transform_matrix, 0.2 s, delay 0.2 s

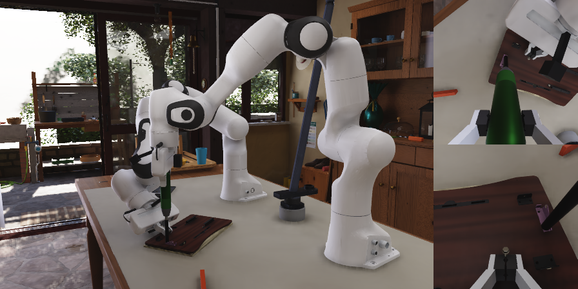R 508 -10 31, -42 72 -55, 86 50 1, 2. L 529 59 221, 0 -1 -100, -49 -87 0, 33. Camera 863 1145 487, -42 -90 -14, -90 43 -1
right matrix: -0.282 0.864 -0.417 0.508 0.474 0.504 0.723 -0.010 0.834 0.006 -0.551 0.031; gripper: 0.002
left matrix: 0.870 -0.493 0.005 0.529 -0.492 -0.870 -0.006 0.059 0.008 0.003 -1.000 0.221; gripper: 0.033

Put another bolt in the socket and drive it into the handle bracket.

right matrix: -0.282 0.864 -0.417 0.508 0.474 0.503 0.722 -0.010 0.834 0.006 -0.551 0.027; gripper: 0.000
left matrix: 0.870 -0.492 0.005 0.529 -0.492 -0.870 -0.006 0.059 0.008 0.003 -1.000 0.224; gripper: 0.000
